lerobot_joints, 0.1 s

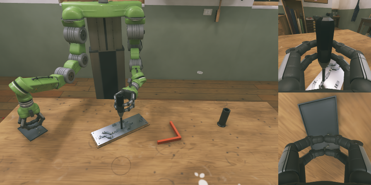R joints 29 7 58 49 53 -147 -94, 494 -456 42, -3 -9 -100, -52 85 -6, 0, tips 18 -7 130, 18 5 130, -18 7 131, -18 -7 131. L joints -8 -41 70 75 64 -40 48, 593 10 176, 81 -57 -11, -57 -82 0, 27, tips 18 21 146, 18 -22 146, -18 -22 145, -18 21 146. Torso joints 588. Base. Camera 1292 -64 717, -81 20 -55, 23 97 1
{"right_j1.pos": 29.1, "right_j2.pos": 6.7, "right_j3.pos": 57.7, "right_j4.pos": 48.7, "right_j5.pos": 53.0, "right_j6.pos": -146.6, "right_j7.pos": -94.0, "right_grip.pos": 0, "right_thumb_x.pos": 18.2, "right_thumb_y.pos": -7.4, "right_thumb_z.pos": 129.6, "right_index_x.pos": 18.4, "right_index_y.pos": 5.3, "right_index_z.pos": 130.0, "right_middle_x.pos": -18.4, "right_middle_y.pos": 6.6, "right_middle_z.pos": 130.6, "right_ring_x.pos": -18.4, "right_ring_y.pos": -6.9, "right_ring_z.pos": 130.6, "left_j1.pos": -7.9, "left_j2.pos": -40.6, "left_j3.pos": 70.5, "left_j4.pos": 75.2, "left_j5.pos": 64.2, "left_j6.pos": -39.6, "left_j7.pos": 48.3, "left_grip.pos": 21, "left_thumb_x.pos": 18.4, "left_thumb_y.pos": 20.9, "left_thumb_z.pos": 145.9, "left_index_x.pos": 18.4, "left_index_y.pos": -21.9, "left_index_z.pos": 145.9, "left_middle_x.pos": -18.4, "left_middle_y.pos": -21.8, "left_middle_z.pos": 145.5, "left_ring_x.pos": -18.4, "left_ring_y.pos": 20.9, "left_ring_z.pos": 145.6, "t1.pos": 587.9, "forward.pos": 0.0, "left.pos": 0.0, "turn_left.pos": 0.0}

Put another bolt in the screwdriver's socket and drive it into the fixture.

{"right_j1.pos": 28.4, "right_j2.pos": 4.8, "right_j3.pos": 60.6, "right_j4.pos": 47.2, "right_j5.pos": 52.7, "right_j6.pos": -145.0, "right_j7.pos": -84.6, "right_grip.pos": 0, "right_thumb_x.pos": 18.2, "right_thumb_y.pos": -6.3, "right_thumb_z.pos": 128.9, "right_index_x.pos": 18.4, "right_index_y.pos": 3.1, "right_index_z.pos": 128.5, "right_middle_x.pos": -18.4, "right_middle_y.pos": 2.6, "right_middle_z.pos": 128.6, "right_ring_x.pos": -18.4, "right_ring_y.pos": -3.5, "right_ring_z.pos": 128.5, "left_j1.pos": -7.8, "left_j2.pos": -40.4, "left_j3.pos": 70.3, "left_j4.pos": 74.9, "left_j5.pos": 64.2, "left_j6.pos": -39.7, "left_j7.pos": 48.4, "left_grip.pos": 9, "left_thumb_x.pos": 18.1, "left_thumb_y.pos": -9.2, "left_thumb_z.pos": 131.8, "left_index_x.pos": 17.4, "left_index_y.pos": 21.1, "left_index_z.pos": 120.9, "left_middle_x.pos": -19.4, "left_middle_y.pos": 21.1, "left_middle_z.pos": 120.5, "left_ring_x.pos": -19.4, "left_ring_y.pos": -20.2, "left_ring_z.pos": 122.5, "t1.pos": 587.6, "forward.pos": 0.0, "left.pos": 0.0, "turn_left.pos": 0.0}
